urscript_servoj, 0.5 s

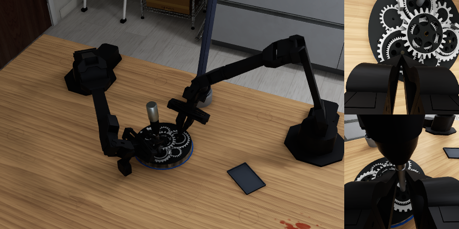R joints 40 60 41 59 105 69, 342 -9 85, -80 41 -44, 45 89 1, 11. L joints 76 22 99 -25 47 -90, 241 24 43, 37 -16 -92, -4 -99 16, 0. Camera 1323 502 1231, -66 -31 -68, -41 91 -1
servoj([0.7033, 1.0401, 0.7139, 1.0349, 1.8329, 1.2126]) # right
rq_move(213) # right
servoj([1.3188, 0.3873, 1.7206, -0.4438, 0.8186, -1.5657]) # left
rq_move(255) # left

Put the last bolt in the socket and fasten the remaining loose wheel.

rq_move(252) # right
